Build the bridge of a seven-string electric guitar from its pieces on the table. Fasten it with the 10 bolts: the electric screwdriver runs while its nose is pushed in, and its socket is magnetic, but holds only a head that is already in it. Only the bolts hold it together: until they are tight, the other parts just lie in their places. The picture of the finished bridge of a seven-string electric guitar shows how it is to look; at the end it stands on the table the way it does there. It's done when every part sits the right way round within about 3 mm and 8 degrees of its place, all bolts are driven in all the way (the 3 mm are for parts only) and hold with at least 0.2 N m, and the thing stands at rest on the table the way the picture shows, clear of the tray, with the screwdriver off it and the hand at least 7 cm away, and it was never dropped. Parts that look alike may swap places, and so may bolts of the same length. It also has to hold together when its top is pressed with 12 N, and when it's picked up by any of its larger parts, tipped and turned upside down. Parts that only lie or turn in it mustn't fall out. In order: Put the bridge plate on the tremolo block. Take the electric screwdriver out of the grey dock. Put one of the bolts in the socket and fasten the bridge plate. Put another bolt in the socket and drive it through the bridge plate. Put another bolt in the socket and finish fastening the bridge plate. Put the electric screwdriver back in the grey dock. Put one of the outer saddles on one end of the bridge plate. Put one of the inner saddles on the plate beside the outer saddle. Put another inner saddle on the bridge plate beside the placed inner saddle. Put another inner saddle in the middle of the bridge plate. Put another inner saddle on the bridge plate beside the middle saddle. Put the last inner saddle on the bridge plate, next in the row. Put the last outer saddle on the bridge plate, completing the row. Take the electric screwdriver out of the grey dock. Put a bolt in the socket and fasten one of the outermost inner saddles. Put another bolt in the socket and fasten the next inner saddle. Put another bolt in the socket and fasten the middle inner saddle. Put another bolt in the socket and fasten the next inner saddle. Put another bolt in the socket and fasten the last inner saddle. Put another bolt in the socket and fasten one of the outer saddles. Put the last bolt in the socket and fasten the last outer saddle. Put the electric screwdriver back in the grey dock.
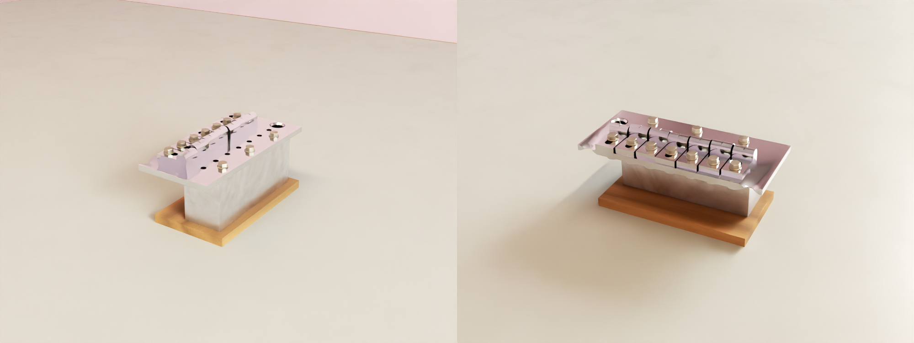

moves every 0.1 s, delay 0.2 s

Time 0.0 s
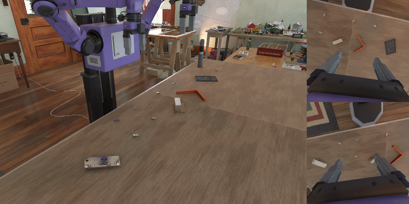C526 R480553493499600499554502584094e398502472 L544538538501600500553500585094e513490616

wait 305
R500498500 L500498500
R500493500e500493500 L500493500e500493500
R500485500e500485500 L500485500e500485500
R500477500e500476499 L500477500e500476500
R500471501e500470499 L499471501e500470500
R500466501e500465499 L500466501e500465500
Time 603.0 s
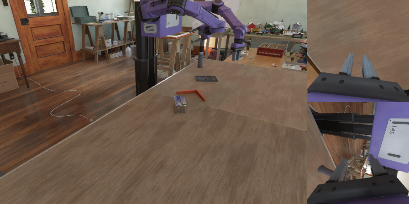C526 R571560636441544567448415510062e535505564 L656608652499600500412499452029e628516722

R508499515499484485500
R508500515499484485500
R509500515499484485500
R509501514498484485500
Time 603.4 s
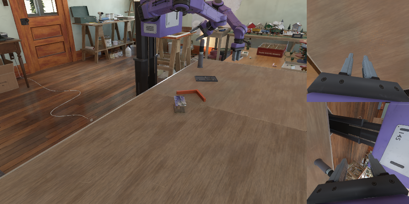C526 R573559641438556555434425501062e539503569 L656608652499600500412499452029e628516722

R510501513498484485500
R509501514499484485500
R509501514499484485500
R510501515499484485500
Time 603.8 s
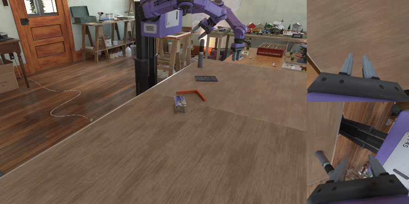C526 R577559647440570539421440485062e545500578 L656608652499600500412499452029e628516722

R510502515499484485500
R510503516499484485500
R511503516499484485500
R512502516499484485500
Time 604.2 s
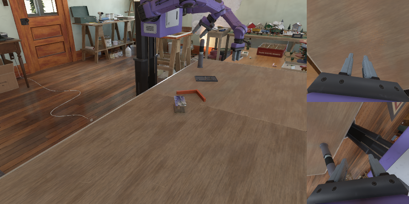C526 R580560652446579528416454471062e548499583 L656608652499600500412499452029e628516721

R512501516499484485500e507500516
R512500517499484485500
R512501517499484485500
R512502518499484485500
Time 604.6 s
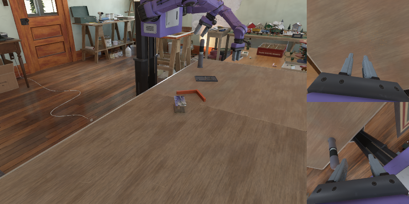C526 R584561659459590516418471452062e551498591 L656608652499600500412499452029e628517722

R513502518499484485500
R513502518498484485500
R514502518498484485500
R514502518498484484500
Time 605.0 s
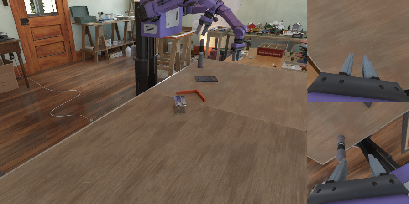C526 R588561665472596509424483437062e553497595 L656608652499600500412499452029e628517722

R514504518499484484500e504504512
R513507518499485485500
R510511513499488488500
R505515507499493492500
